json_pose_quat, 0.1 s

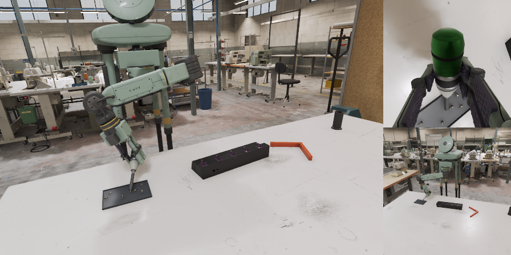R 616 -132 61, 6 39 -92, 49 79 37, 37. Base. Camera 1355 -198 429, -87 35 -34, 39 92 -6
{"arm": {"position": [0.616, -0.132, 0.061], "rotation": [0.023, -0.253, -0.946, -0.200], "gripper": 0.037}, "base": [0.000, 0.000, 0.000]}

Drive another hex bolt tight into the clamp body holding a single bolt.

{"arm": {"position": [0.629, -0.137, 0.062], "rotation": [0.022, -0.253, -0.946, -0.200], "gripper": 0.020}}
